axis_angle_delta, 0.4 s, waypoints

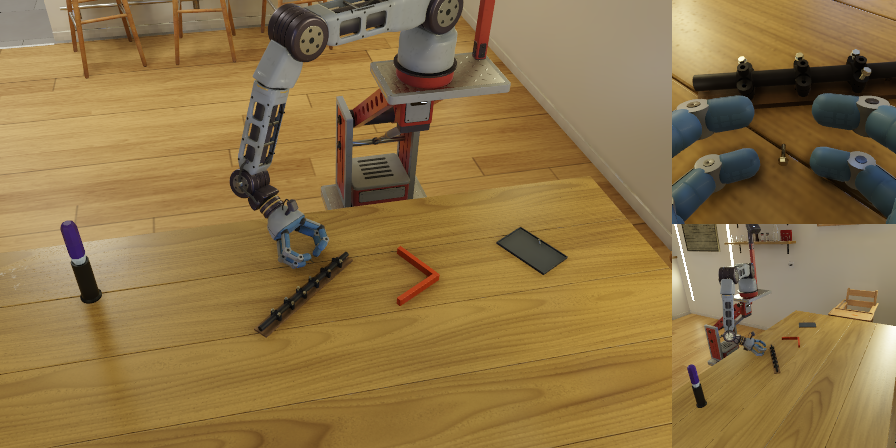R 638 -401 20, 71 50 -50, 58 -81 1, 31, tips 18 -24 130, 18 24 131, -18 24 131, -18 -24 131. Base. Camera 1802 -615 1125, -75 17 -64, 22 98 1

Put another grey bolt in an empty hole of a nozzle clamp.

position: 0.1 0.2 0.8; rotation: -0.54 0.84 -0.01 1.4; gripper: 1.9; thumb: 0.0 0.7 0.0; index: 0.0 -0.5 0.0; middle: 0.0 -0.5 0.0; ring: 0.0 0.5 0.0
base: 0.0 0.1 0.0
